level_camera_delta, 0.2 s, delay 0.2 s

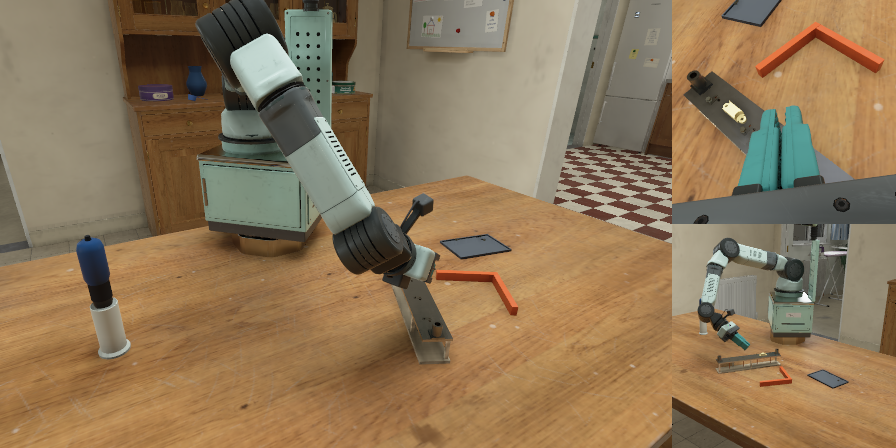R 164 366 651, 53 55 65, 78 -1 -62, 6. Camera 472, 1 40 92, 100 -2 0

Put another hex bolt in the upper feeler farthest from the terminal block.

R493510443506535494494
